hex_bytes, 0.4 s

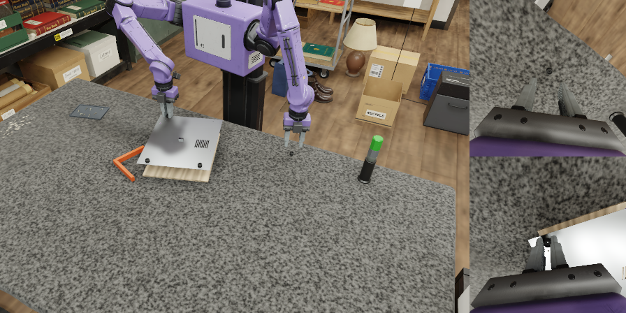R -264 830 1237, 0 100 0, 96 0 -27, 15. L 236 848 1076, 0 100 0, 100 0 -6, 44. Base. Camera 919, 1 65 76, 100 -1 0

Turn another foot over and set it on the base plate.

7FF7FF81E800800800E57800800800800800800878800800800
